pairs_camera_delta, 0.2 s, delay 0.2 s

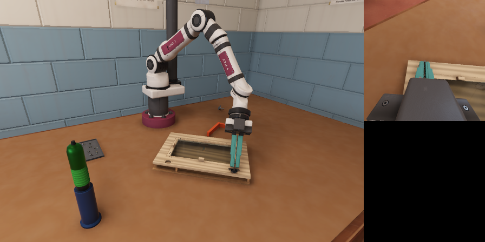R 163 131 619, -16 95 -26, -97 -11 19, 3. Camera 426, 2 -91 -40

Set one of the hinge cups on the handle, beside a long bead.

position x=+0 y=+4 z=+5 rotation rx=-7.3 ry=-0.8 rz=+1.4 grip=-3
